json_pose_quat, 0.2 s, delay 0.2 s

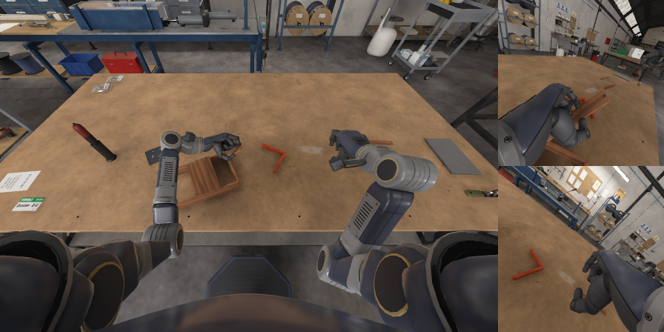R 449 -268 253, 34 2 -94, 94 0 34, 21, tips 17 22 106, 17 73 108, 6 43 74, -10 40 66, -21 39 60. L 517 44 165, -30 -76 -58, -86 48 -17, 10, tips 17 -30 106, 18 -64 107, 6 -45 63, -10 -43 56, -22 -42 51. Base. Head 0 55. Camera 105 0 669, 57 0 -82, 0 -100 0
{"right": {"position": [0.449, -0.268, 0.253], "rotation": [0.115, 0.695, 0.697, 0.131], "gripper": 0.021, "thumb": [0.017, 0.022, 0.106], "index": [0.017, 0.073, 0.108], "middle": [0.006, 0.043, 0.074], "ring": [-0.010, 0.040, 0.066], "little": [-0.021, 0.039, 0.060]}, "left": {"position": [0.517, 0.044, 0.165], "rotation": [0.352, 0.418, -0.783, 0.297], "gripper": 0.010, "thumb": [0.017, -0.030, 0.106], "index": [0.018, -0.064, 0.107], "middle": [0.006, -0.045, 0.063], "ring": [-0.010, -0.043, 0.056], "little": [-0.022, -0.042, 0.051]}, "base": [0.000, 0.000, 0.000], "head": [-0.001, 0.958]}

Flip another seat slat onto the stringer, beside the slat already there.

{"right": {"position": [0.448, -0.271, 0.254], "rotation": [0.122, 0.696, 0.696, 0.124], "index": [0.016, 0.073, 0.107], "ring": [-0.010, 0.040, 0.065], "little": [-0.021, 0.039, 0.059]}, "left": {"position": [0.510, 0.070, 0.148], "rotation": [0.259, 0.365, -0.876, 0.181], "gripper": 0.000, "thumb": [0.018, -0.041, 0.101], "index": [0.020, -0.054, 0.102], "middle": [0.006, -0.045, 0.062], "ring": [-0.011, -0.044, 0.055], "little": [-0.021, -0.041, 0.051]}, "base": [0.000, 0.000, -0.001]}
